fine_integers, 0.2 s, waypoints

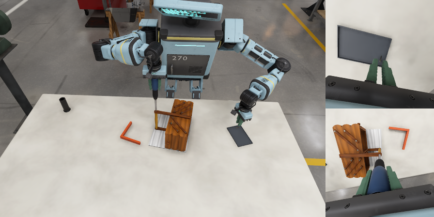R 428 -182 1101, 0 0 -100, 1 -100 0, 34. L 403 324 821, 0 0 -100, -95 -32 0, 12. Base. Camera 1283 -98 1823, -70 -4 -71, -5 100 0
42788,-18212,110135,-31406,-91,64,3399,40270,32362,82068,-25469,18375,-30,1174,0,0,0

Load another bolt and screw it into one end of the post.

42787,-18212,109935,-31409,-90,54,58,40258,32366,82073,-25469,18375,-33,1174,0,-13,0
